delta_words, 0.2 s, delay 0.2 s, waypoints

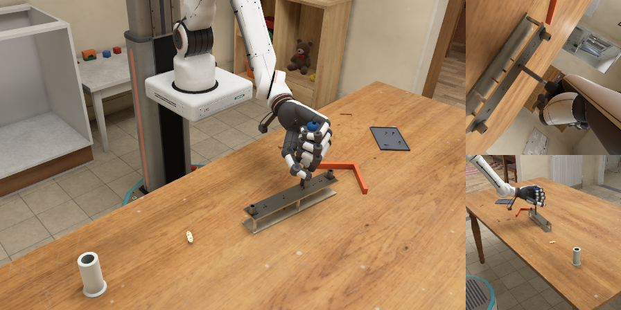R 161 557 784, -28 20 -94, 95 20 -24, 0, tips 49 91 145, 29 59 91, 8 56 92, -14 51 86, -31 49 81. Base. Camera 717, 1 55 84, 100 -1 0

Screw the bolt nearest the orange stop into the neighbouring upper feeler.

R left 2 down 3 away 2 tipleft 1t500501500i501506492m500510493r499509492l500510490 B500500500
